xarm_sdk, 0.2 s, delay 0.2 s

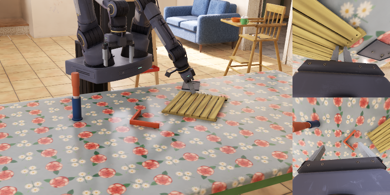R 433 -372 1022, 0 0 -100, 34 94 0, 110. L 519 95 791, 29 31 -90, -75 67 -1, 15. Base. Camera 1514 -1470 1446, -60 72 -36, 76 65 2
right.set_servo_cartesian([432.9, -372.3, 1022.3, 179.8, 0.1, 160.1])
right.set_gripper_position(849)
left.set_servo_cartesian([518.8, 94.7, 790.6, -179.3, 25.4, -131.4])
left.set_gripper_position(112)
base.move(0.0, 0.0, 0.0)

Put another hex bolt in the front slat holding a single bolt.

right.set_servo_cartesian([433.0, -372.0, 1022.3, 179.9, 0.1, 160.1])
right.set_gripper_position(850)
left.set_servo_cartesian([516.0, 92.3, 803.9, -179.1, 25.2, -131.6])
left.set_gripper_position(94)
base.move(0.1, 0.1, 0.0)
